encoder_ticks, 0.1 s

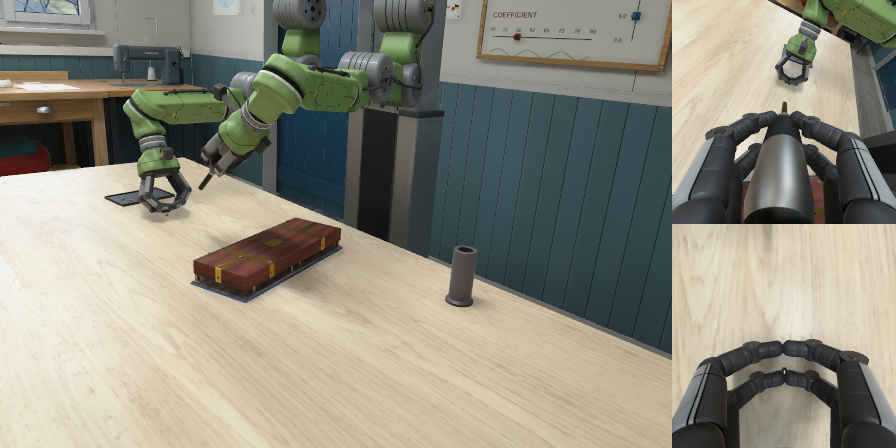R joints -2 -3 64 29 60 -109 37, 543 -74 15, 0 42 -91, 100 0 0, 0, tips 18 -8 130, 18 6 130, -18 7 131, -18 -7 131. L joints 21 5 81 11 107 -143 69, 542 184 190, 1 -78 -63, -93 -24 28, 12, tips 19 13 145, 18 -15 145, -18 -12 144, -18 11 144. Torso joints 668. Base. Camera 1059 1119 423, -62 -71 -32, -76 64 5
2024,2016,2777,2381,2732,808,2471,0,18,-8,130,18,6,130,-18,7,131,-18,-7,131,2292,2100,2973,2173,3262,418,2835,12,19,13,145,18,-15,145,-18,-12,144,-18,11,144,668,0,0,2048

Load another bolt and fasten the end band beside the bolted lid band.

2080,2028,2751,2360,2844,809,2403,0,18,-8,130,18,5,129,-18,4,129,-18,-4,129,2292,2099,2975,2173,3262,417,2836,0,16,-5,135,27,11,131,-9,11,132,-9,-12,132,669,0,0,2048
